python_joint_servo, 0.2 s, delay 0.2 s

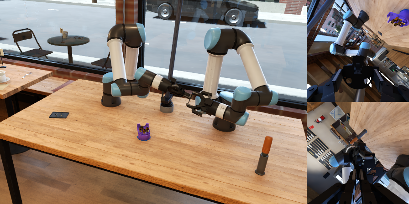R joints 35 23 108 193 38 -71, 391 214 1082, -2 96 -28, -66 -22 -72, 7. L joints -31 5 119 26 43 34, 379 248 1056, -21 -97 10, 74 -22 -64, 68. Camera 1699 484 1664, -85 -30 -43, -35 94 4
right.servo_j([0.617, 0.394, 1.885, 3.366, 0.656, -1.238])
right.gripper.move(0.007)
left.servo_j([-0.539, 0.081, 2.076, 0.458, 0.756, 0.590])
left.gripper.move(0.068)

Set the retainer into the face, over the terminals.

right.servo_j([0.618, 0.395, 1.885, 3.368, 0.656, -1.237])
right.gripper.move(0.000)
left.gripper.move(0.084)
